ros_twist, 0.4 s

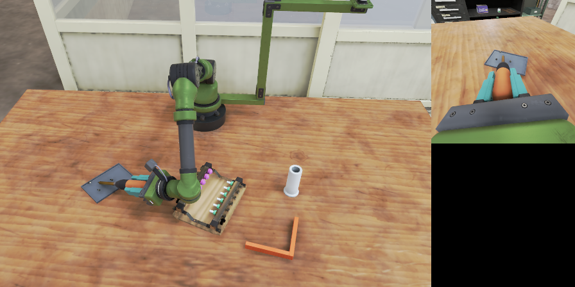R 426 -179 72, -37 -84 -40, -93 31 21, 32. Camera 1109 109 884, -74 -4 -68, -6 100 0

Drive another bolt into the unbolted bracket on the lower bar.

twist: {linear: {x: -0.015, y: -0.043, z: 0.001}, angular: {x: 0.00, y: 0.00, z: 0.00}}
gripper: {position: 0.016}
